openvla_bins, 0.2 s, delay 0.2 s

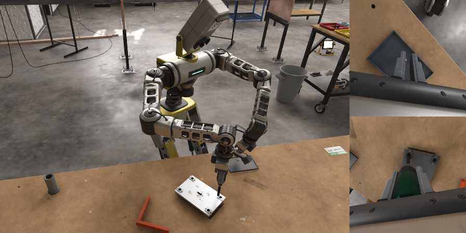R 185 240 1030, 1 83 55, -30 53 -79, 35. L 314 184 1293, -24 66 71, 71 -39 59, 11. Base. Camera 925, 2 -82 -57

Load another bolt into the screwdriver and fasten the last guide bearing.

128 128 128 128 128 128 58 128 128 128 128 128 128 25 128 128 128
